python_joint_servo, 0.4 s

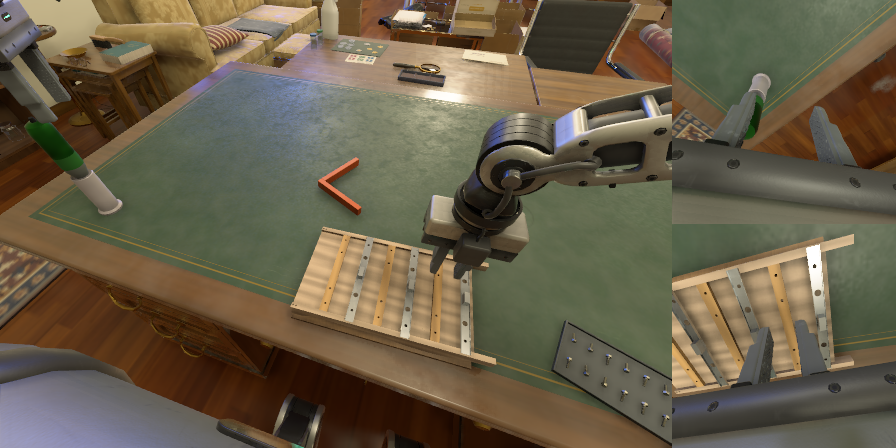R joints 111 23 -124 112 -79 60 80, 379 -75 91, 1 1 -100, 2 -100 -1, 25. L joints 101 80 -80 75 -93 111 -62, 383 560 254, 0 -1 -100, -83 -56 1, 58. Torso joints 353. Base. Head 17 50. Camera 114 23 462, 61 19 -77, 29 -96 0
right.servo_j([1.946, 0.396, -2.160, 1.953, -1.386, 1.043, 1.391])
right.gripper.move(0.025)
left.servo_j([1.756, 1.404, -1.390, 1.304, -1.628, 1.934, -1.082])
left.gripper.move(0.058)
torso.move(0.353)
base.move(0.000, 0.000, 0.000)
head.move(0.298, 0.873)

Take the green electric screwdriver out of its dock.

right.servo_j([1.943, 0.396, -2.162, 1.952, -1.389, 1.040, 1.391])
left.servo_j([1.783, 1.341, -1.395, 0.981, -1.749, 1.911, -1.427])
torso.move(0.355)
head.move(0.296, 0.872)
